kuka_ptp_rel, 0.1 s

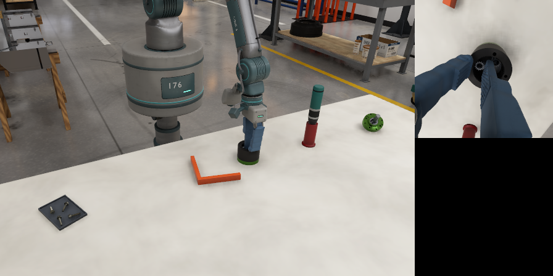R joints -7 54 100 -2 22 -74, 599 62 58, 7 0 -100, -99 13 -7, 19. Torso joints 255. Base. Camera 1380 -500 635, -77 40 -50, 46 89 1

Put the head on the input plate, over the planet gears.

PTP_REL {A1 0.07, A2 -0.30, A3 0.05, A4 0.04, A5 0.24, A6 -0.10}
